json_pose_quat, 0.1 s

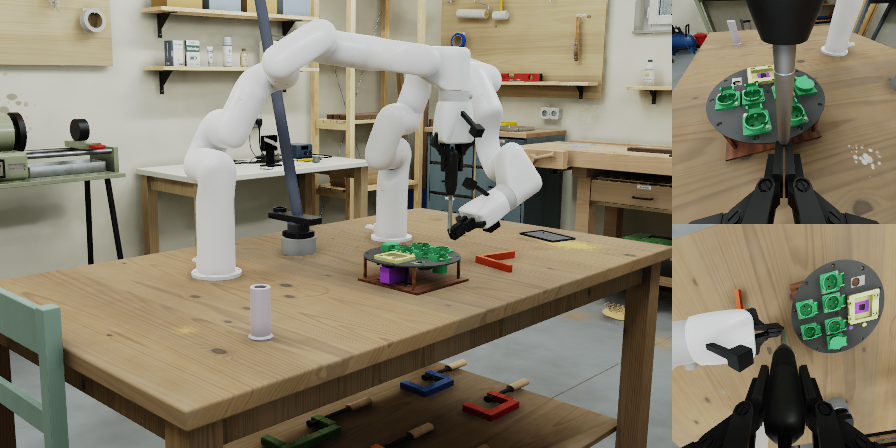R 439 128 284, 1 -1 -100, -25 -97 1, 31. L 446 152 105, -24 -87 -44, -97 26 0, 2. Camera 1681 -1496 498, -70 69 -18, 70 72 0
{"right": {"position": [0.439, 0.128, 0.284], "rotation": [0.007, 0.992, -0.124, 0.006], "gripper": 0.031}, "left": {"position": [0.446, 0.152, 0.105], "rotation": [0.422, 0.516, -0.673, 0.322], "gripper": 0.002}}

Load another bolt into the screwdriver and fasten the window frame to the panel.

{"right": {"position": [0.438, 0.127, 0.284], "rotation": [0.007, 0.993, -0.116, 0.006], "gripper": 0.000}, "left": {"position": [0.446, 0.152, 0.106], "gripper": 0.000}}
